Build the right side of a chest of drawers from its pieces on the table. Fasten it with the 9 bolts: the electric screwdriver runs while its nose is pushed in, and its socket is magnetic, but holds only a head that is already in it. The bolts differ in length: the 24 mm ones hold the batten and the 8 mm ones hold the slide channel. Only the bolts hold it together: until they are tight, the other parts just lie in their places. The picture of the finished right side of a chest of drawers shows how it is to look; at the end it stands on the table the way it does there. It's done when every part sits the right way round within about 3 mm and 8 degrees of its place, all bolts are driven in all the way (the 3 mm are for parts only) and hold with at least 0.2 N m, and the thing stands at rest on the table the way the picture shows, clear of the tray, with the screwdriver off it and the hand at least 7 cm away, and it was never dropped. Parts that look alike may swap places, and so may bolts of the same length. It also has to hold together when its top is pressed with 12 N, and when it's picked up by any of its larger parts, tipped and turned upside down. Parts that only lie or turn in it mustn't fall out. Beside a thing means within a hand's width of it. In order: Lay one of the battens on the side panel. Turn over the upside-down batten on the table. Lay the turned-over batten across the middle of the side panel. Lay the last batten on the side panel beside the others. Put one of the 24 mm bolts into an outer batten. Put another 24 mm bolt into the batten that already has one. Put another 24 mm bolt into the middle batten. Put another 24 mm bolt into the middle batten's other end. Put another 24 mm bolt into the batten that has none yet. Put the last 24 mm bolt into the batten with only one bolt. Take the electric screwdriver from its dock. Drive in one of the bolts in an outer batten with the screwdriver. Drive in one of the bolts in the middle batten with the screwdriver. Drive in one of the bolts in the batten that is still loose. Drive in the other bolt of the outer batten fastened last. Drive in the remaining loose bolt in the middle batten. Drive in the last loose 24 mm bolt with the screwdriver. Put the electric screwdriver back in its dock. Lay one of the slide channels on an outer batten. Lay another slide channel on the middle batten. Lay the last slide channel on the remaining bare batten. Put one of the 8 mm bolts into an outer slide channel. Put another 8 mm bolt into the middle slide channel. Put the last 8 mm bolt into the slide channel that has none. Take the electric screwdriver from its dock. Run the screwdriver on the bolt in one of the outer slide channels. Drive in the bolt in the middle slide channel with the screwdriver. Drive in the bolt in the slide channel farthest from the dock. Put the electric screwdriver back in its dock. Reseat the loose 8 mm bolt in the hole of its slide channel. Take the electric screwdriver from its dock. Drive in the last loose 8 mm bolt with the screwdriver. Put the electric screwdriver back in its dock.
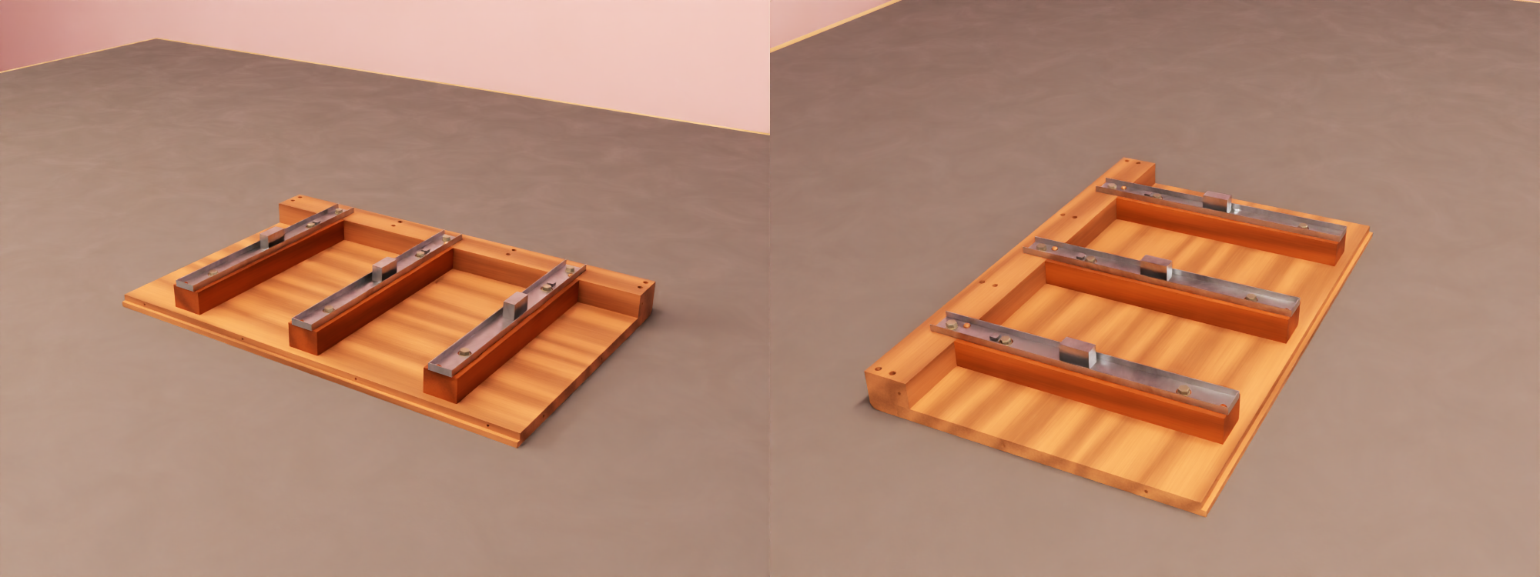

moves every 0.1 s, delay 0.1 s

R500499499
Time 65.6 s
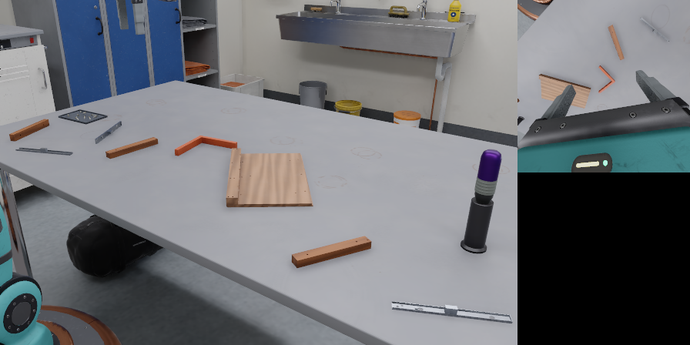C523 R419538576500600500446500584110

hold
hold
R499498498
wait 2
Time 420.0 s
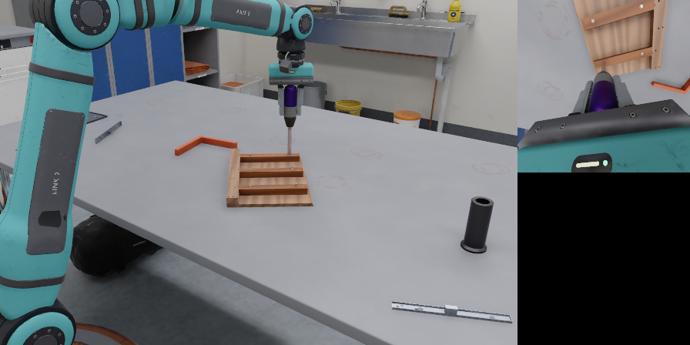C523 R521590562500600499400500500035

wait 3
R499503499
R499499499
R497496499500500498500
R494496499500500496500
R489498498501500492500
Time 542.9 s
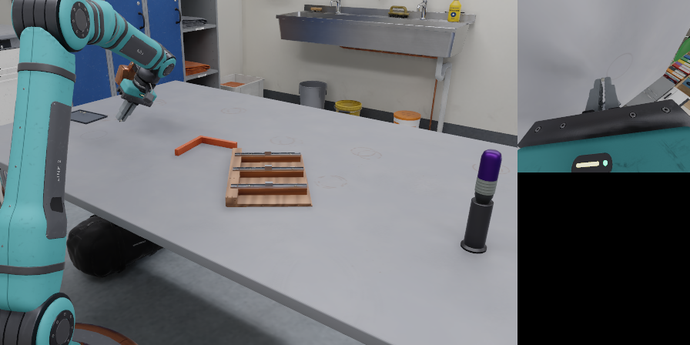C523 R391613625441581502436454438006

R543497451484524492500
R543497451484524492500
R544497451485524491500
R543497451485524491500
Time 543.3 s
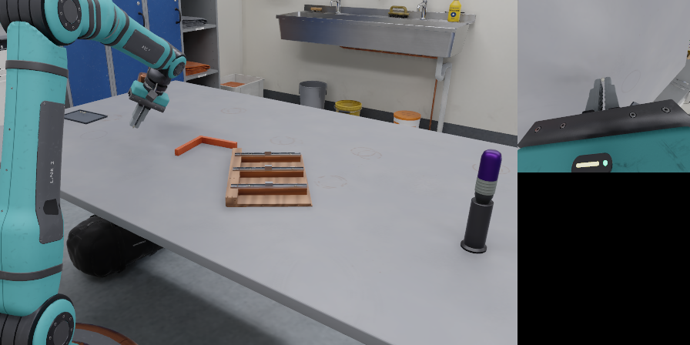C523 R405613608448586501418451469006

R542497450486525491500
R542498449487526492500
R542498449488526492500
R543498449488526492500
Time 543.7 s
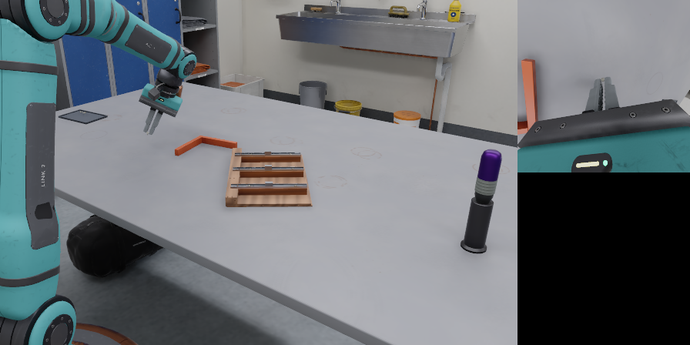C523 R418612594456590501410456499006

R544497449488526491500
R544497449489526491500
R543497448490526491500
R543497448491527491500
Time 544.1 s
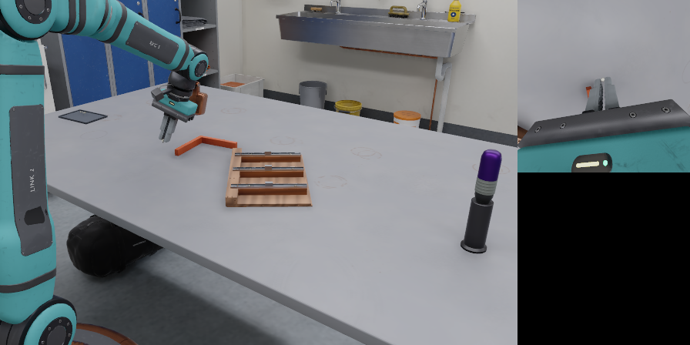C523 R435612574465594500413468538006

R543497449491527491500
R543496449492527491500
R543496449492527491500
R543495448493528491500
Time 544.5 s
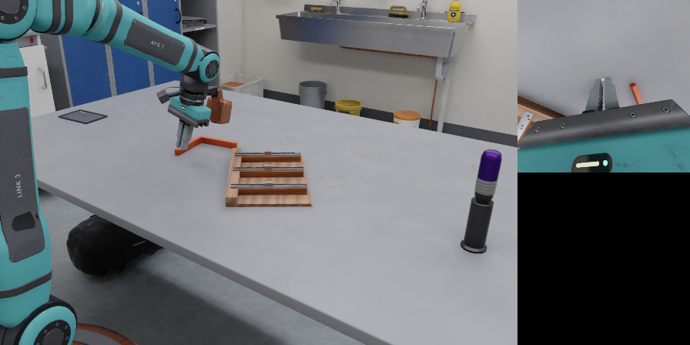C523 R450611556475597500429481567006

R543495449494528492500
R543497448494528492500
R543498448495528491500
R543499447495528491500
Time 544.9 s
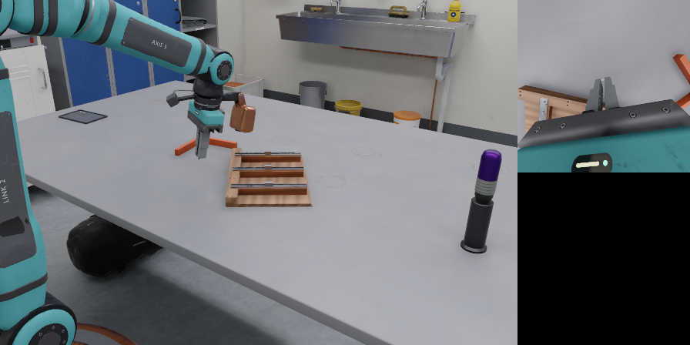C523 R463610540483598501451491587006

R542497447496528491500
R538498451497526492500
R532500457498523493500
R522506470498516494500
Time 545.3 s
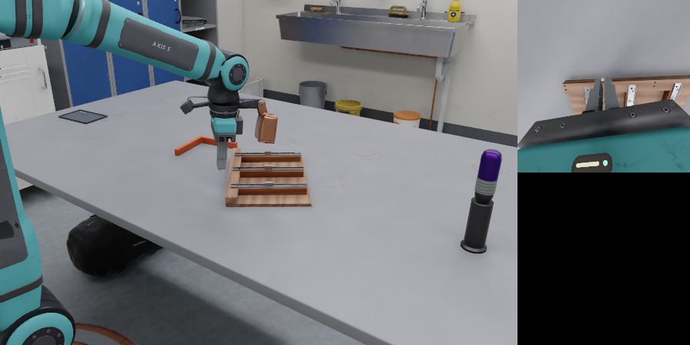C523 R479610519493600500487499599006

R513511483499509496500
R506513494
R502510499
R501505500
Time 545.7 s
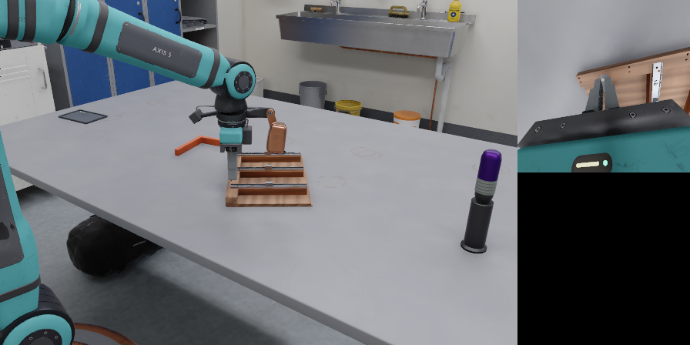C523 R485613511498600499501501600006

hold
R500500500
hold
hold
hold
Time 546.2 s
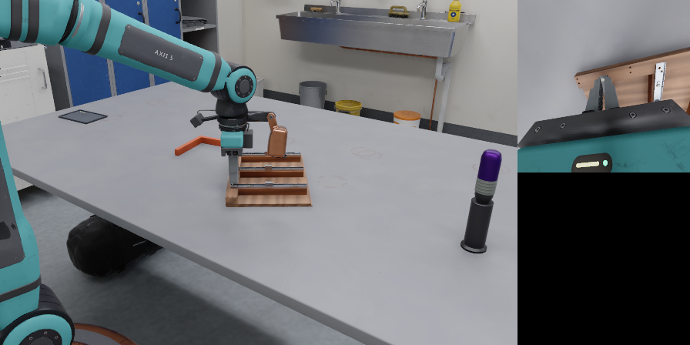C523 R485615512498600499501501600006

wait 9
R501500500
R502501500500501500500
R502502500
R501502499
R500502499
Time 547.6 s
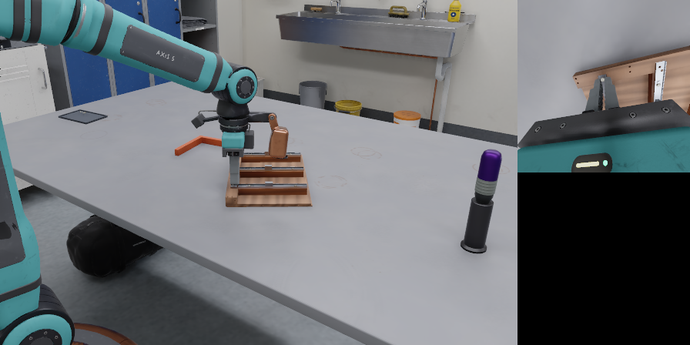C523 R486616512498600499502501600006

R500501499
R500501499
hold
R501501499
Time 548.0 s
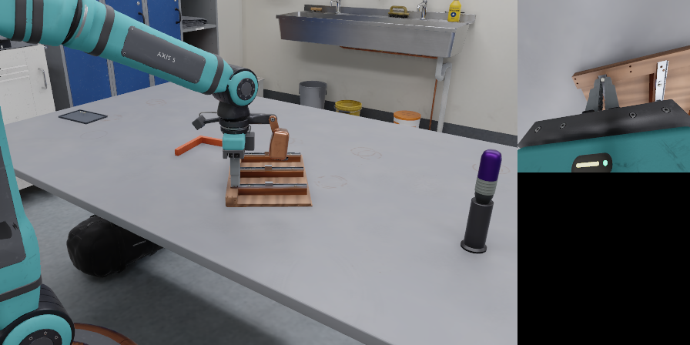C523 R486617512498600499502501600006

hold
R500501500
R500500500
hold
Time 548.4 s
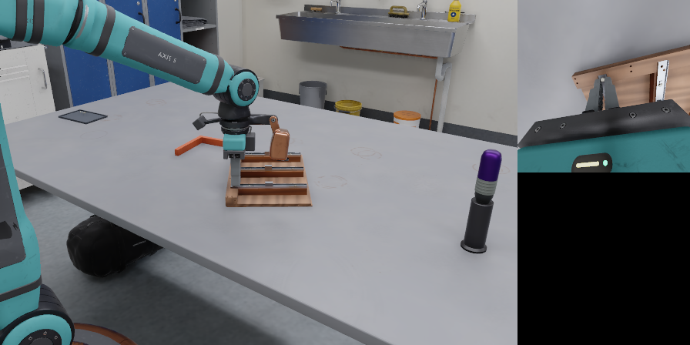C523 R487617512498600499502501600006

hold
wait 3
R500500499
hold
R499500499
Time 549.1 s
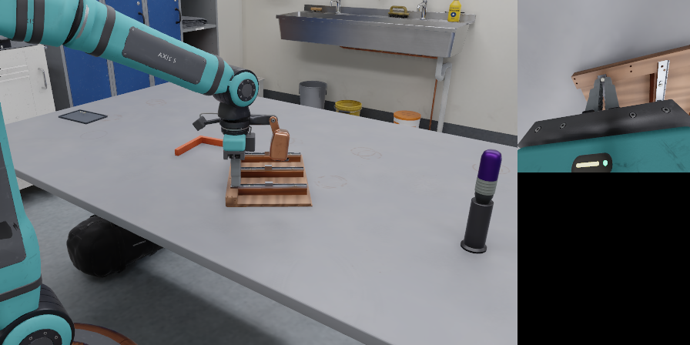C523 R487617512498600499502501600006

hold
hold
hold
R500499499
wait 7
R500498499
